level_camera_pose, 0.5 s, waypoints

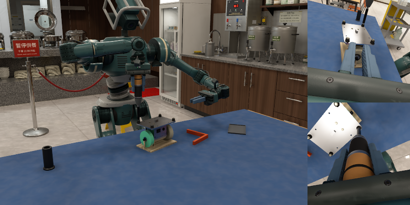R -76 298 1374, 0 100 0, -97 0 -26, 36. L 207 394 1504, -86 12 -49, -50 0 87, 13. Base. Camera 590, 0 26 97, 100 1 0
R481575593500600500403500474036 L552598626414512451450500587013 B500500500

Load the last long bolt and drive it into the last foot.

R481575593500600500403500474030 L552598626414513451450500587013
